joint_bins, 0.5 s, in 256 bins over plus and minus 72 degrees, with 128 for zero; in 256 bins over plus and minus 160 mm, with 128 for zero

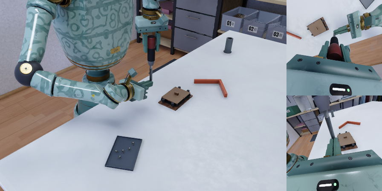R joints 36 43 -58 93 -60 55 -112, 415 -64 879, 0 98 -19, 100 0 0, 1. L joints 114 2 -103 92 -101 93 23, 414 -54 1030, 0 1 -100, -57 -82 -1, 34. Torso joints 329. Base. Camera 1022 -780 1446, -55 62 -55, 75 67 0

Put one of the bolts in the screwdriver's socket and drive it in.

128 128 128 128 128 128 128 0 130 128 126 128 131 126 84 57 128 128 128 128
